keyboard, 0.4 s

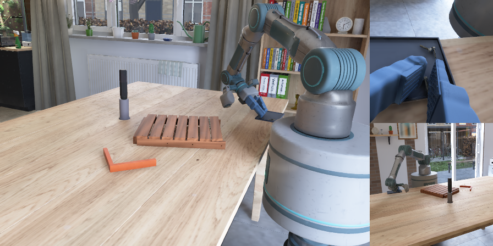R 356 382 1315, 51 54 -67, -79 -1 -61, 8. Base. Camera 405, 1 32 95, 100 -3 0

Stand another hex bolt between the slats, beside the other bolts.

> d4 w4 q11
